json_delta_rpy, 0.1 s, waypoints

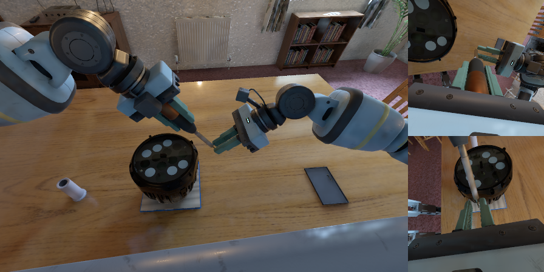R 428 -83 257, 0 76 -66, 100 0 0, 16. L 429 4 359, 2 -56 -83, 1 -83 56, 30. Base. Camera 147 -10 628, 65 -8 -75, -12 -99 0

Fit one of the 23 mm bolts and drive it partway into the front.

{"right": {"position": {"x": -1.1, "y": -9.9, "z": 5.2}, "rotation": {"roll": 0.7, "pitch": 0.0, "yaw": -0.1}}, "left": {"position": {"x": 0.0, "y": 0.2, "z": 0.0}, "rotation": {"roll": -0.3, "pitch": -0.1, "yaw": -0.4}, "grip": 0.01}, "base": {"forward": 0.4, "left": -0.3, "turn_left": 0.0}}
